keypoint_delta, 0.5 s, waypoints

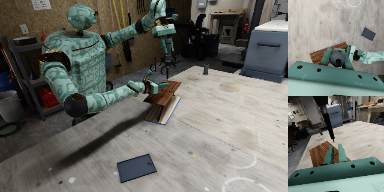R 97 409 865, 84 17 52, 53 0 -85, 15. L 111 222 867, 21 91 -34, -85 0 -53, 31. Base. Camera 601, -3 48 87, 100 6 0

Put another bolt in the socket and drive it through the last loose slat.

R453472514484575473469575498 L466528541526500517474500484
